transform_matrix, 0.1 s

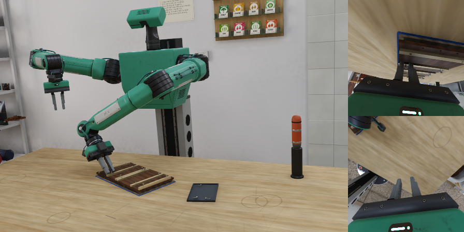R 482 -293 272, -1 0 -100, 70 -71 -1, 24. L 612 48 35, 26 62 -75, -91 41 2, 13. Base. Camera 1797 937 528, -88 -43 -19, -42 90 -8
right matrix: 0.712 0.702 -0.007 0.482 0.702 -0.712 0.004 -0.293 -0.002 -0.007 -1.000 0.272; gripper: 0.024
left matrix: -0.319 -0.913 0.255 0.612 -0.674 0.408 0.616 0.048 -0.666 0.025 -0.745 0.035; gripper: 0.013
base: 0.000 0.000 0.000

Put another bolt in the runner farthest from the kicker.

right matrix: 0.712 0.702 -0.006 0.481 0.702 -0.712 0.004 -0.293 -0.002 -0.007 -1.000 0.272
left matrix: -0.320 -0.913 0.255 0.612 -0.674 0.408 0.616 0.048 -0.666 0.025 -0.746 0.035
